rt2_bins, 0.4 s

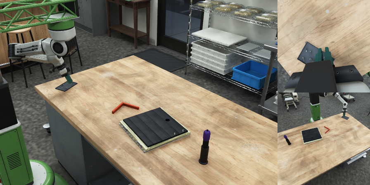R 517 386 64, 34 -17 -93, -44 -90 0, 11. Base. Camera -331 -1471 1077, 55 68 -49, 77 -63 -1

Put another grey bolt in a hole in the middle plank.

0 109 149 126 126 122 115 225 128 128 128
